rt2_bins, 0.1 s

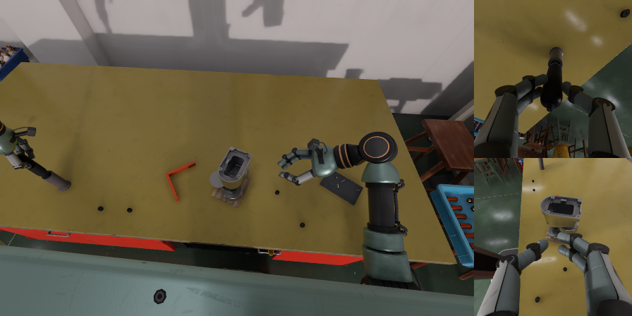R 440 -101 262, 6 77 -64, 100 -8 0, 14, tips 0 -16 146, 12 15 146, -12 15 146. L 429 748 196, -5 17 -98, -84 -54 -5, 23, tips 0 21 145, 12 -16 146, -12 -22 147. Base. Camera 123 9 799, 54 5 -84, 10 -100 0

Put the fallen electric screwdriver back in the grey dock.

0 128 128 128 128 128 128 227 128 128 128 128 128 128 128 128 128 129 128 127 128 128 128 239 128 132 130 128 127 129 128 122 130 128 128 128
